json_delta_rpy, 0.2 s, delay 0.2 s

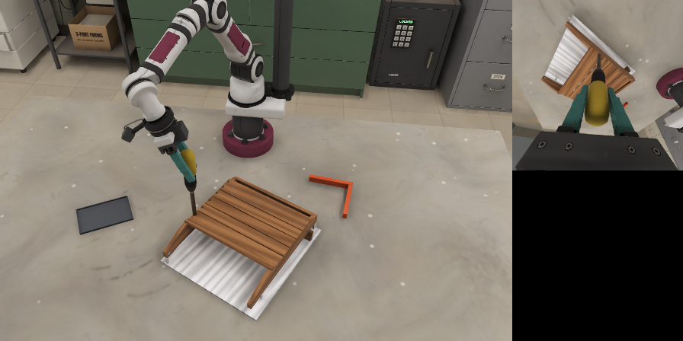R 409 -76 241, -4 34 -94, -99 -13 0, 35. Camera 1176 185 997, -72 -10 -69, -13 99 0

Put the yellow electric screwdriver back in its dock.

{"arm": {"position": {"x": -1.3, "y": -1.7, "z": 6.4}, "rotation": {"roll": 0.0, "pitch": 0.0, "yaw": 0.4}, "grip": 0.32}}
